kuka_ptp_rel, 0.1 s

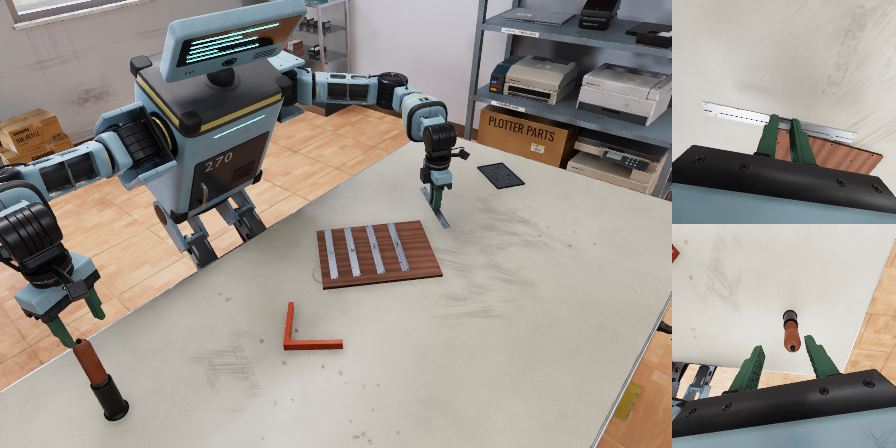R joints 155 76 -112 78 97 -103 -17, 467 -588 247, 0 3 -100, 32 -95 -3, 56. L joints 112 48 -87 82 84 -87 -94, 587 336 71, 1 2 -100, 79 -61 0, 17. Torso joints 362. Base. Camera 1196 -687 851, -57 57 -59, 73 68 -5

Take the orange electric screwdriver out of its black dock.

R: PTP_REL {A1 0.06, A2 0.13, A3 0.08, A4 0.04, A5 -0.27, A6 0.06, A7 0.42}
L: PTP_REL {A1 -0.04, A2 0.02, A3 0.02, A4 -0.17, A5 0.05, A6 -0.01, A7 -0.83}
L: GRIP(0.0)
